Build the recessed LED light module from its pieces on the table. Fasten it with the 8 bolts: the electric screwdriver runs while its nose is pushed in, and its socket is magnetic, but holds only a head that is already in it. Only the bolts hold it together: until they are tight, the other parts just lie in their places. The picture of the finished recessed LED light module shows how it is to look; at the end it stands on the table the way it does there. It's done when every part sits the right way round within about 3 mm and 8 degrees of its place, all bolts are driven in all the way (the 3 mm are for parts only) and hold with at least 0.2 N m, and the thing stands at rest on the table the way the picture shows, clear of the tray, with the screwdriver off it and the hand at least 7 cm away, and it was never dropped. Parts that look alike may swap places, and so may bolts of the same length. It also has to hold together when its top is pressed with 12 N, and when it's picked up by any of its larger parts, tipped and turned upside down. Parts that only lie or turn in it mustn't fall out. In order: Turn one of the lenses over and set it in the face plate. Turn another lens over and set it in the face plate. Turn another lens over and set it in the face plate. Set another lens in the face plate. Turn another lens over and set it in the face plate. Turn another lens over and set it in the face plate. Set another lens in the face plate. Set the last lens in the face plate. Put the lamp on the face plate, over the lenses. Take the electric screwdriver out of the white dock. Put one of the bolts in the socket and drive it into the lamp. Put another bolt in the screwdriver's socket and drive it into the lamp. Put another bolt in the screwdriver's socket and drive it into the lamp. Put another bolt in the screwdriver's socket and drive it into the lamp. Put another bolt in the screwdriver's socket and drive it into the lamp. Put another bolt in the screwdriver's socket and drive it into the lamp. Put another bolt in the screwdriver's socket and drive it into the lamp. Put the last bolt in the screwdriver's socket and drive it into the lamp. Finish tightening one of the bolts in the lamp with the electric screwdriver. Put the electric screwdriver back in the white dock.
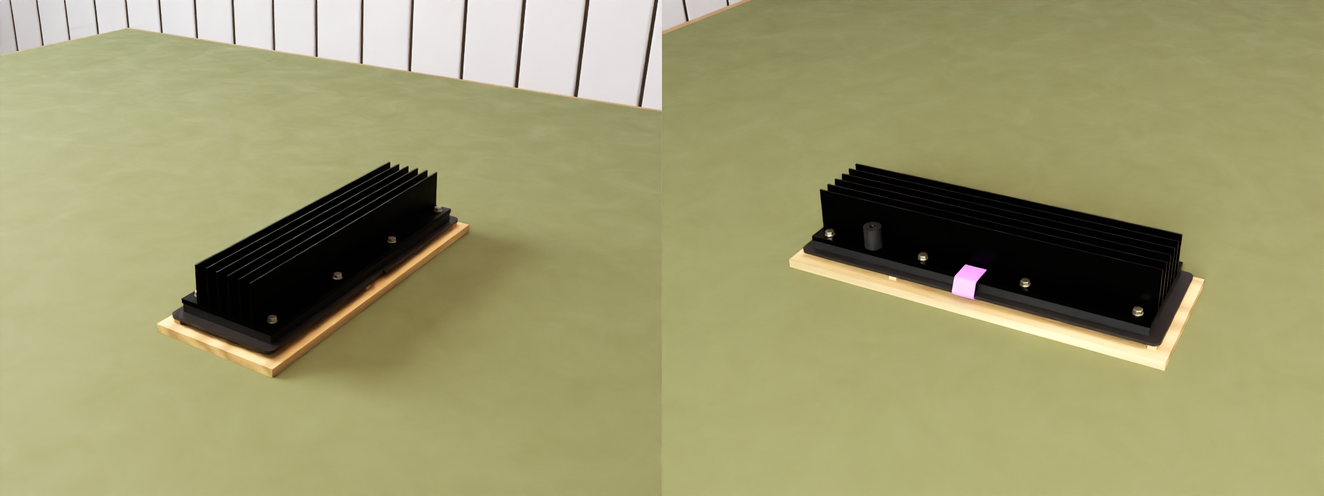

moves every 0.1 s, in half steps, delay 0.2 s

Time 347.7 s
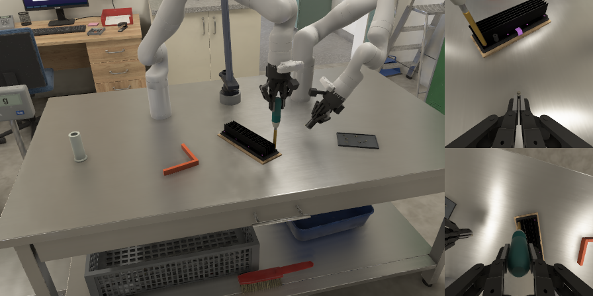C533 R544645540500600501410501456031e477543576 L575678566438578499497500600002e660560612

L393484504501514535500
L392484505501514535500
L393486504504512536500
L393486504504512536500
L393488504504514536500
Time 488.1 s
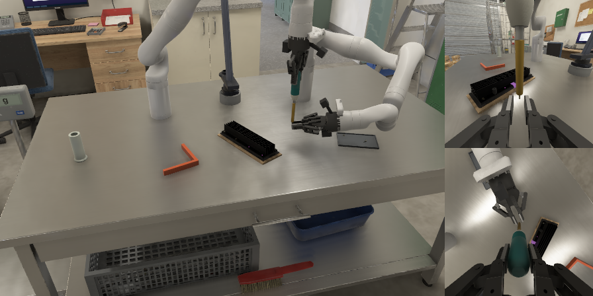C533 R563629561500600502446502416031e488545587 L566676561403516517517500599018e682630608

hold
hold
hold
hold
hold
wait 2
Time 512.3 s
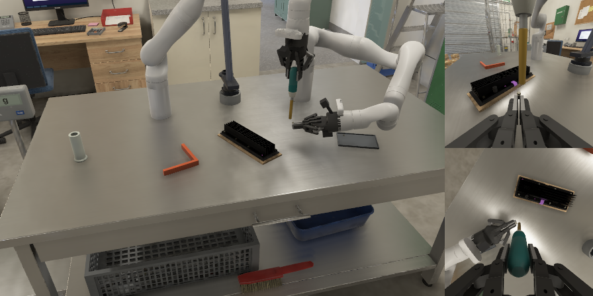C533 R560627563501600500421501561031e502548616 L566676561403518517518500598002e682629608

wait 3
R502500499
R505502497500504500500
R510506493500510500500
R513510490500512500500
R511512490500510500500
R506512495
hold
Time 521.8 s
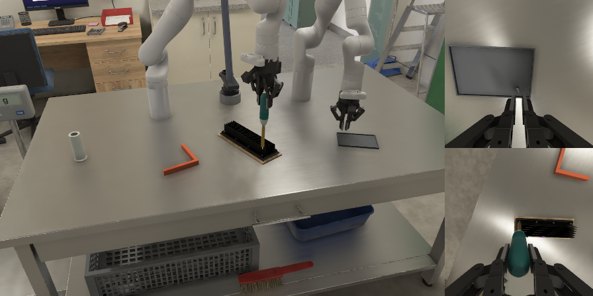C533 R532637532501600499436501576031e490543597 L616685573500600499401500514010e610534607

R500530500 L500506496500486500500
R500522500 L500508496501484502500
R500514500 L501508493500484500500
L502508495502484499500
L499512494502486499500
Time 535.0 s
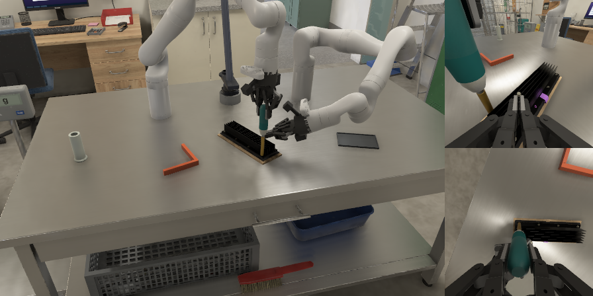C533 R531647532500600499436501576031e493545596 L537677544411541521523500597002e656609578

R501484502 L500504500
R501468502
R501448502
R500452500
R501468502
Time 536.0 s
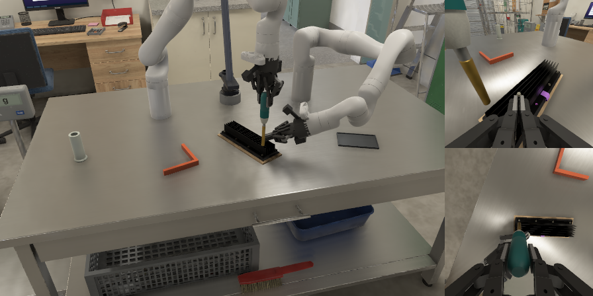C533 R532636532500600499435501576031e490542597 L537678544411541521523500597002e656609578

Re484490490
hold
R500496500
hold
hold
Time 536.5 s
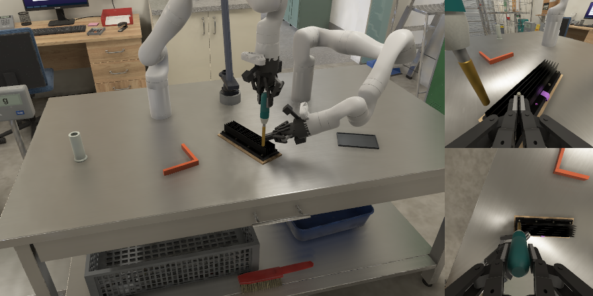C533 R532636532500600499436501576031e488541596 L537678544411541521523500597002e656609578

hold
hold
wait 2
R502492504500498500500 L502494499
R506482508500496500500 L507482501500498500500
R521472525499484498500 L527476516500492500500
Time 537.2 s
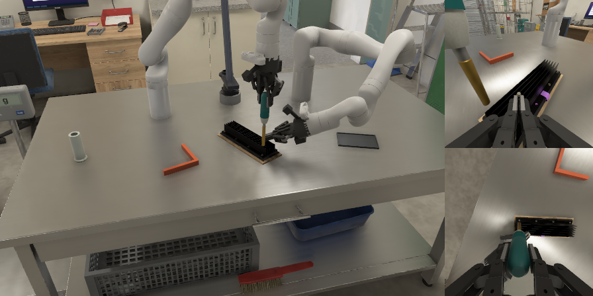C533 R532636532500600499436501576031e488541596 L537678544411541521523500597002e656609578

R539470546500470500500 L552482535499484498500
R559472563500460500500 L577494550500478500500
R568474569500454500500 L589500557500476500500
R573478574500450500500 L592506554500476500500
R572480577500450500500 L583504549500480500500
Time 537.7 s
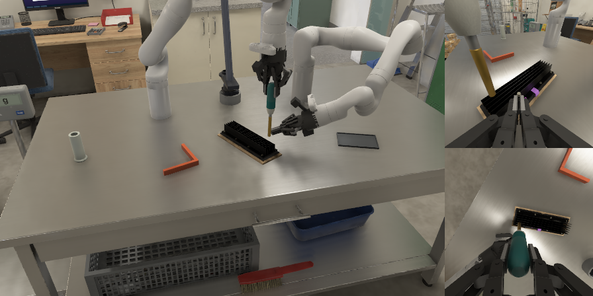C533 R542629543501600499419501559031e488540601 L549675552409541510511500599002e672603597

R567482575500454500500 L564504536500486500500
R561486568500460500500 L540502523500492500500
R543498548502472499500 L517502512500496500500
R524510528502484499500 L506500504
R508510507
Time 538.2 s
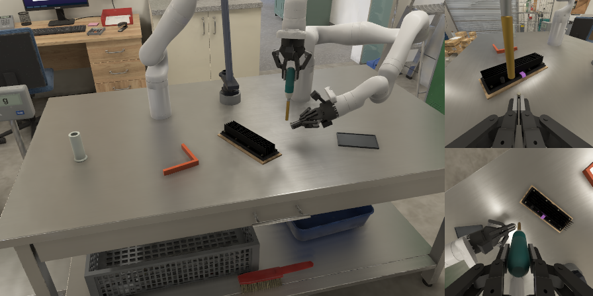C533 R557625559501600499403501525031e493542605 L565676561409541497497500600002e683602614

L502500499
hold
hold
hold
hold
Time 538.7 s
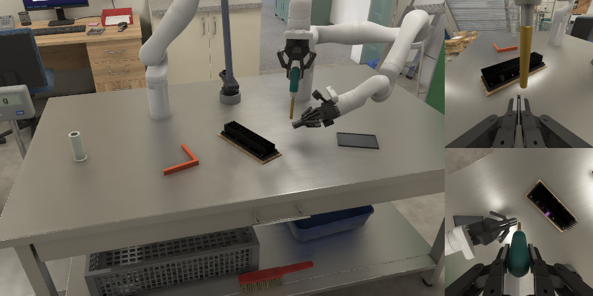C533 R561627563501600500402501518031e494544605 L566676562409541496496500600002e683602616

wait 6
R500500500500498500500
R501502497500494500500
R505506496500488500500
R507510492500484500500
R507512492500484500500
R504512494500490500500
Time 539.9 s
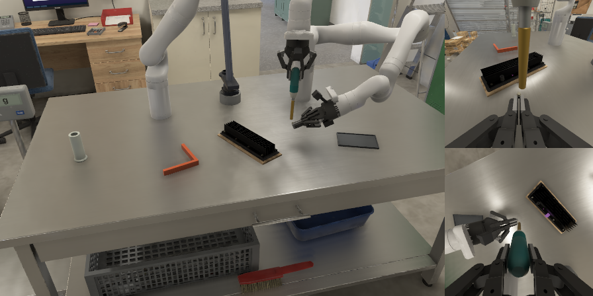C533 R561628562501600500401501512031e495544604 L566676562409541496496500600002e683602616

R501510497
R500506500500498500500
L500498500
hold
hold
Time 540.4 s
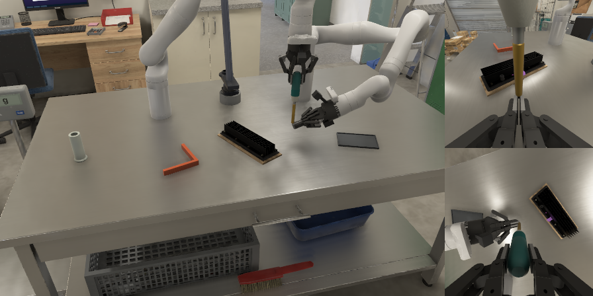C533 R562630561501600501400501505031e496545603 L566676562409541496496500600002e683602616

hold
hold
R500502500500490500500
R500502500500476500500
R500502500500480500500
R500502500500506500500
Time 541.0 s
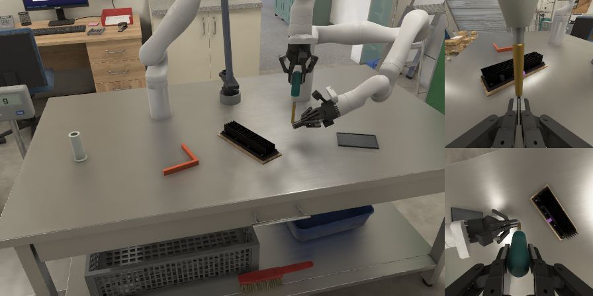C533 R562630561501600500400501500031e496545603 L566676562409541496496500600002e683602616

R498504501500528500500
R498504501500536500500
R500504500500532500500
R500504500500508500500
R501502502500482500500
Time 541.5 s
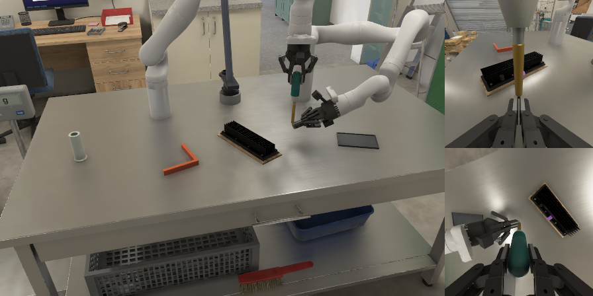C533 R562631561502600501401501516031e496545604 L566676562409541496496500600002e683602616

R501502502500478500500
R500502500500488500500
hold
hold
hold
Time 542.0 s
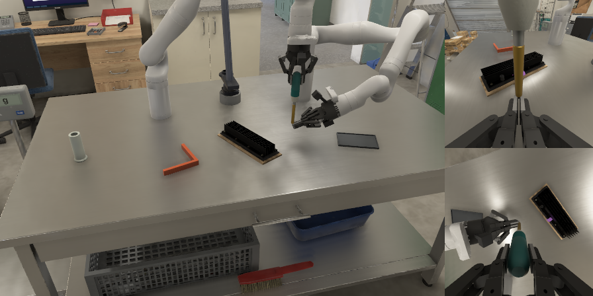C533 R562631561501600500400501505031e495545603 L566676562409541496496500600002e683602616

Re493498486
L500498500500500500514
L500498500500500500512
hold
hold
R502492499
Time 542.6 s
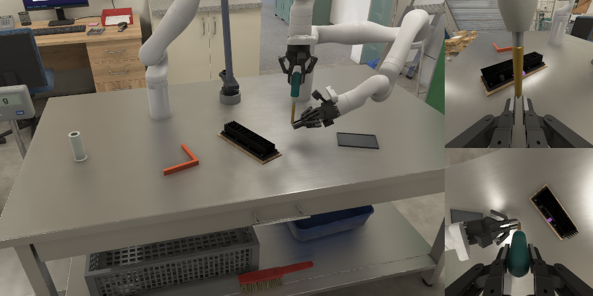C533 R562632561501600501400501505031e495545601 L566676562409542496496500600020e683601616

R502490499 L500502500
R500488500
R500486500
R502486499
R502490499
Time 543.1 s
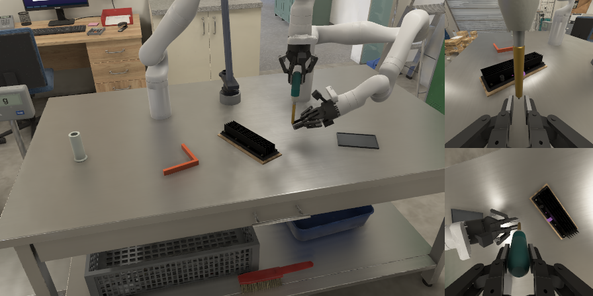C533 R562630561501600500400501505031e494544602 L566676562409541496496500600018e683602616

hold
hold
hold
hold
hold
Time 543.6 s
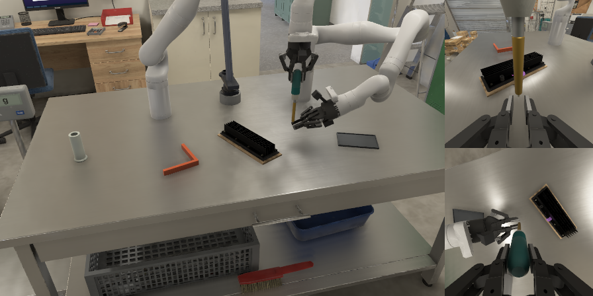C533 R562629561501600500400501505031e494544601 L566676562409541496496500600018e683602616

R498494501
R493486499500502500500
R480482494500504500500
R454492487500508500500
R427506482500510500500
R409516481500512500500
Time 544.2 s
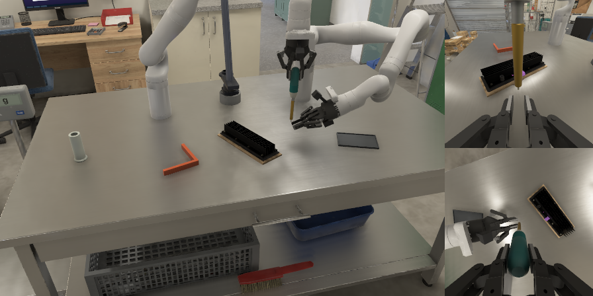C533 R558627560501600500400501508031e491541602 L566676562409541496496500600018e683602616

R406522485500512500500
R412528487501512502500
R428528488501510502500
R455524493
R480520501
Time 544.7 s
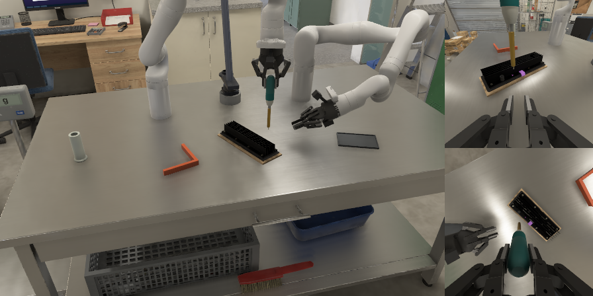C533 R537632556502600500402501518031e478533604 L566676562409541496496500600018e683602616

R496510500
R499502498
hold
hold
hold
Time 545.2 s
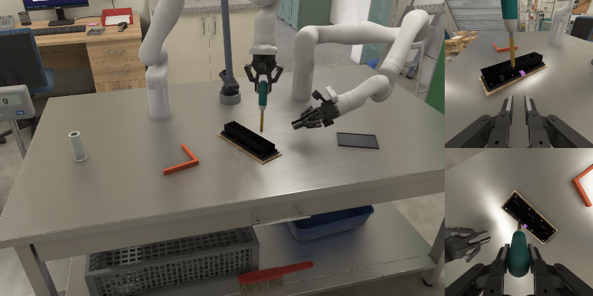C533 R533636556501600500402501519031e476531604 L566676562409541496496500600018e683602616

hold
hold
hold
hold
hold
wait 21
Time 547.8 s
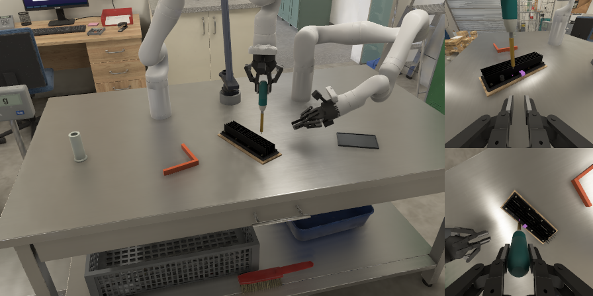C533 R533636556501600501402501519031e476532604 L566676562409541496496500600018e683602616

R500500500 L499500498501500502488
R499506498 L491498491501502502500
R498514496 L480496481500506504500
R498526496 L460490463501512511500
R498530496 L445486449501518515500
R498526496 L428484437502522519500
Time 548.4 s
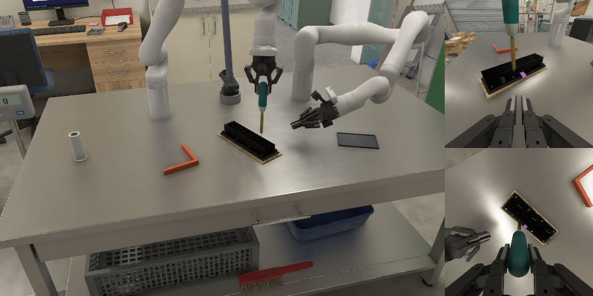C533 R533638555501600500402501519031e476532604 L564675560408540498498500600001e682603613

R499516498 L423484430503524521500
R500510500 L425494431502524519500
R500508500 L434502441501520517500
R500504500 L458514462502512510500
L482522484503504505500
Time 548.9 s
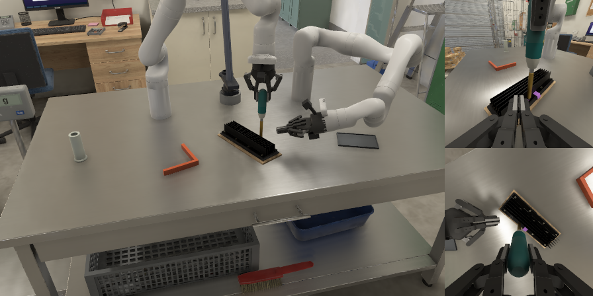C533 R532644555501600500402501519031e478533602 L547672544405525517517499599002e667619588

L497516495
hold
hold
hold
L500500500
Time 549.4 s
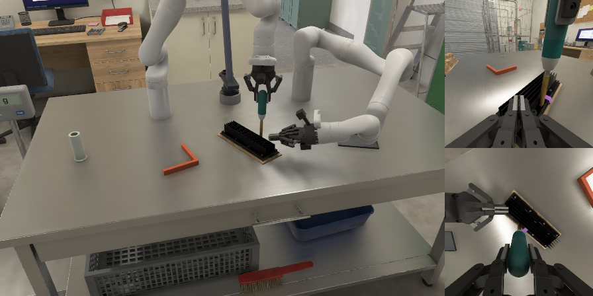C533 R532644555501600501402501519031e478533602 L542675539405520522523499597002e659627580

hold
Re491498491
R500500500
R500504500
R500510500
R498514501
